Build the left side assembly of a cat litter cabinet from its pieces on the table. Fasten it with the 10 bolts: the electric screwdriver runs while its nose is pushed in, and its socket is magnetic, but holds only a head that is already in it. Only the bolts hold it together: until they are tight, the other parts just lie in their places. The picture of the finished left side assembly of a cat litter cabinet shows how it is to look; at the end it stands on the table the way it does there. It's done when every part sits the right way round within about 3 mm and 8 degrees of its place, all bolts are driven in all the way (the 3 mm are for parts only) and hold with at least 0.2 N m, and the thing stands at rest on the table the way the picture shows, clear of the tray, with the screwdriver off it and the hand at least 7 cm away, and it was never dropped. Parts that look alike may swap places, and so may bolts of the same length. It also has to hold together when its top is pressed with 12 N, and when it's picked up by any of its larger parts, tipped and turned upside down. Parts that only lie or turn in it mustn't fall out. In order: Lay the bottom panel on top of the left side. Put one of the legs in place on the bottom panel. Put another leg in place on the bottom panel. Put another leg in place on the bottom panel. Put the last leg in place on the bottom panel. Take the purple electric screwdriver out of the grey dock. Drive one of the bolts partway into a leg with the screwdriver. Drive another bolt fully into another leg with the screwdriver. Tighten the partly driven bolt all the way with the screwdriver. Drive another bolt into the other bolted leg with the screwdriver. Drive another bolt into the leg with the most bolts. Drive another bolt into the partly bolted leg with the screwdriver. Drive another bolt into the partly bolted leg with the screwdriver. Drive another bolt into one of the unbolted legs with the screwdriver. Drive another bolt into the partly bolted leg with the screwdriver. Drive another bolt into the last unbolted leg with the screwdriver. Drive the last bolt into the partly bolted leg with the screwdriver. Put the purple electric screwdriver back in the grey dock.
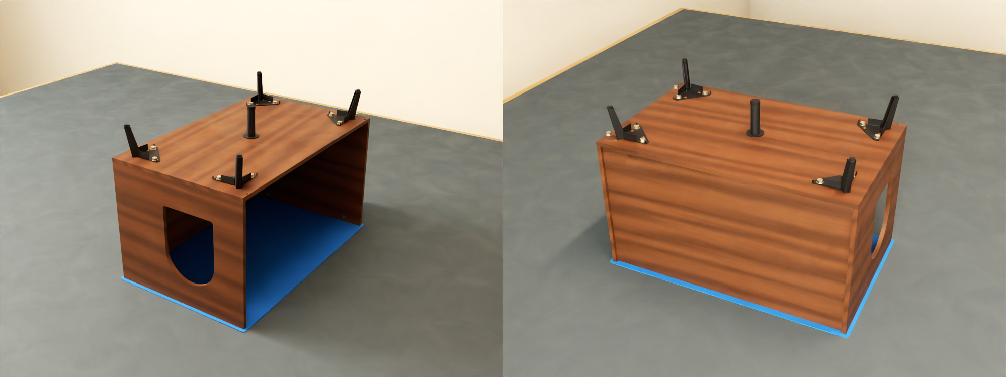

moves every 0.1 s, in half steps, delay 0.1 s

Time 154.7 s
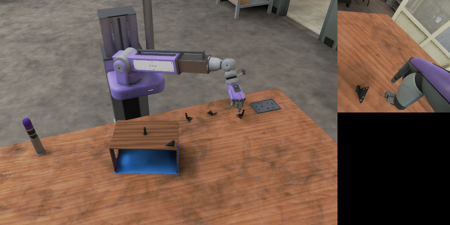C539 R590733543500600500538500408009t515528622i515567623m506536587r491531578l482532570e553687578

R540528540502482500500
R528530531500488500500
R515532517500494498500
R504528506500496498500
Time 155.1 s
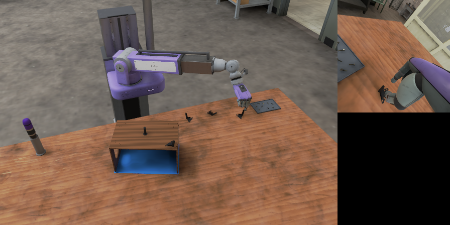C539 R598740551499600500549500413009t515528622i515567623m506536587r491531578l482532570e558693582

R500522500
R500514498
hold
R498500500
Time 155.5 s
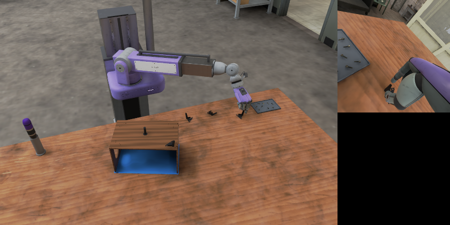C539 R599744551499600500550500413009t515528622i515567623m506536587r491531578l482532570e557696582

hold
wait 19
R498500500t500504500i500499500
R498508498i500496500
R496514498
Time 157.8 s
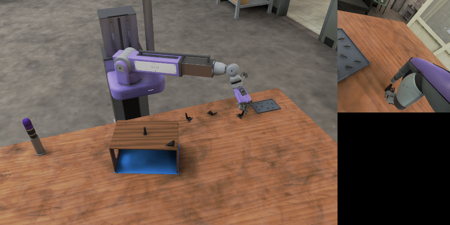C539 R599745551499600500550500413006t515531622i515566623m506536587r491531578l482532570e557697582

R496518498t500503499i500498500
R496516498t500508498i501494499m500499498r500500497l501500499
Rt499500500i500499500m501500500r500500499l500500501
Rm500501500
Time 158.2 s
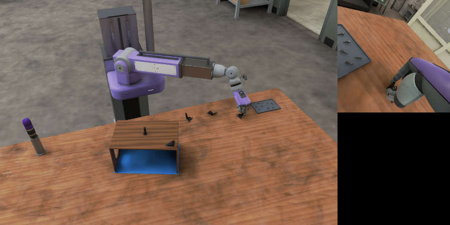C539 R598749551499600500550500413000t515536621i516561622m506536586r491531577l482532569e557699581

Rt500497501i500499500m500501501r500500501
Rt500503500i501496499
Rt500505500
Rt500505500i500497499
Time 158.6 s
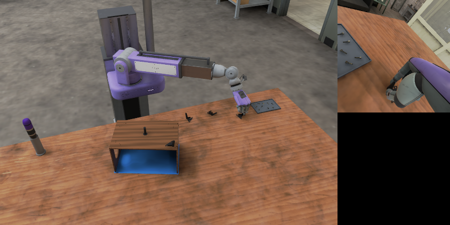C539 R598748551499600500550500413000t515534622i516559622m506537587r491531579l482532571e557699581

Rt500504500i499505501
Rt500504500i499506501
Rt500504500
Rt500505500i500501500
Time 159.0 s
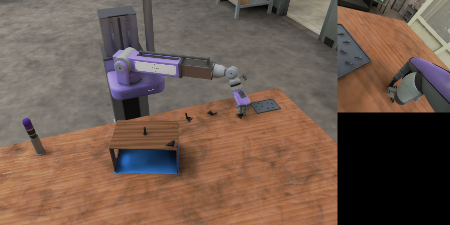C539 R598748551499600500550500413000t515539622i516563622m506537587r491531579l482532571e557699581

Ri500501501
Ri500502500
Ri500501500
Ri500498500
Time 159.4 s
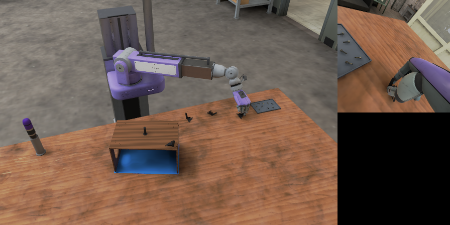C539 R598748551499600500550500413000t515541623i516565623m506538587r491531579l482532571e557699581

hold
Ri500499500
Ri500498500
Ri501496499
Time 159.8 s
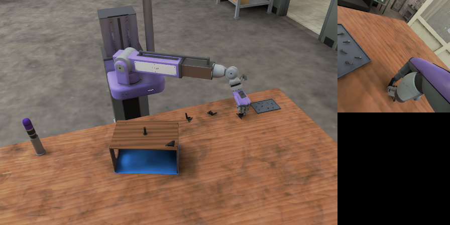C539 R598748551499600500550500413000t515541623i516563622m506538587r491531579l482532571e557699581

Rt500502499i501495499
hold
Rt500503498i499503501m500499499r500500499
Rt501508496i500499500m500498497r500499497l501500498
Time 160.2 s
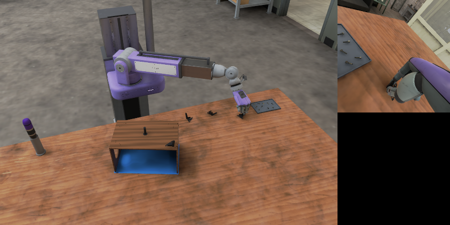C539 R598748551499600500550500413000t515540623i516560622m506537587r491531579l482532571e557699581

Rt501512495i501494499m500498496r500499496l502499496
Rt501513495i502489497m500498496r500499496
Rm500498496r500499496l502499496
Rt500512495i501490497m500498496r500499496l502499496
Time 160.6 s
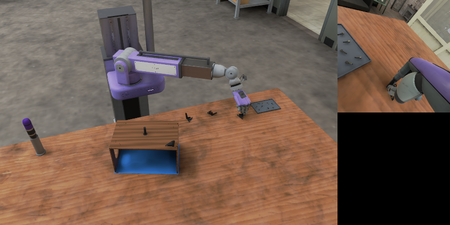C539 R598748551499600500550500413000t516543621i517560622m506537585r491530575l483531566e557699581

Rm501498496r500499496
Rm501498496r500499496l501499496
Rm501498496r500499496
Rm500498496r500499496l500500497
Rr500499496
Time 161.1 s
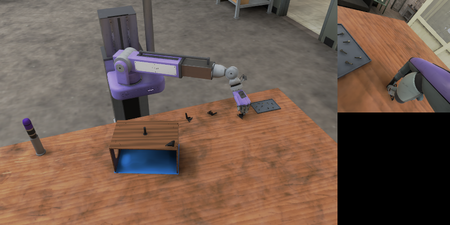C539 R598748551499600500550500413000t516543621i516560622m506536583r492529570l484530560e557699581

Rm500498496r500499496l500501498
Rr500500496
Rm500499496r500500496l500501498
Rm500499496
Rt501512496m500499496r500500497
Rm501499496
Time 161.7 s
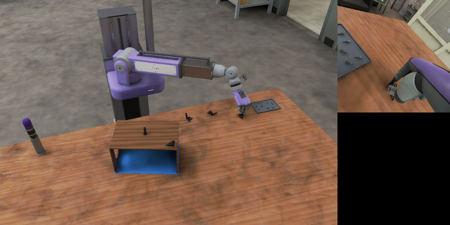C539 R598748551499600500550500413000t516543621i516560622m506536580r492528565l483531557e557699581

Rm501499496r500501498
Rm501499496r500501498
Rm500499496
Rm500499496
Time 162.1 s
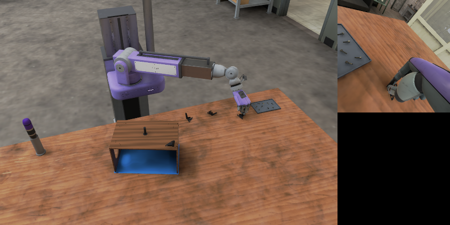C539 R598748551499600500550500413000t516544622i516560622m507535576r492529564l483531556e557699581

Rm500499496
Rm500499496
hold
Rm500499497
Rm500499498
hold
Rm500499498
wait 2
R498492500
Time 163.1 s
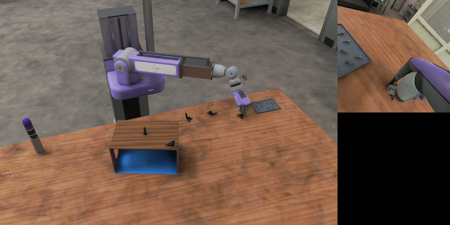C539 R598748551499600500550500413000t516544622i516560622m507534571r492529564l483531556e557699581

R498480500
R496470498
R490464495
R479464487
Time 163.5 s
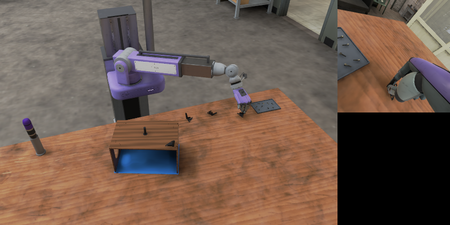C539 R598744550500600500550500413000t516544622i516560622m507534571r492529564l483531556e556695581

R465464478502500500500
R450464467502498500500
R438462459502496500500
R425462454502496498500
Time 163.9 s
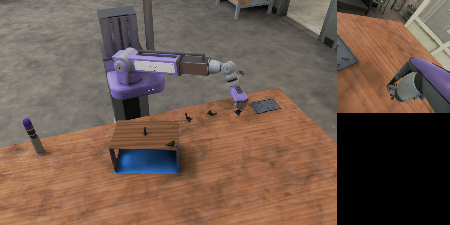C539 R588736544500600501551501414000t516544622i516560622m507534571r492529564l483531556e547689575

R413464453502496498500
R407462449500496498500
R407460447500496500500
R409460447500496500500
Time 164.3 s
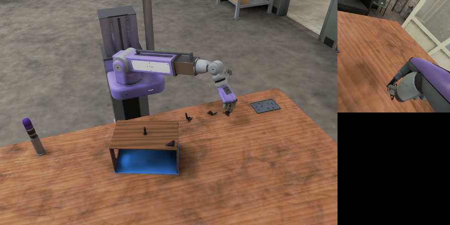C539 R570728534501600502554501416000t516544622i516560622m507534571r492529564l483531556e530683567

R409462445500496500500
R409462445500496498500
R409462445500496498500
R409462449500496500500
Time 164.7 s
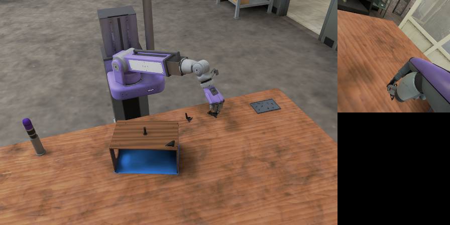C539 R552721522503600503557500418000t516544622i516560622m507534571r492529564l483531556e512677558

R407462449500496500500
R407462449500496498500
R405462449
R409464449500496500500
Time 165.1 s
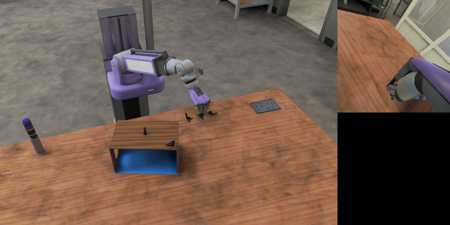C539 R533713512504600503559500419000t516544622i516560622m507534571r492529564l483531556e496672549

R411462447500496500500
R415462447500496498500
R419464448
R425468452500498500500
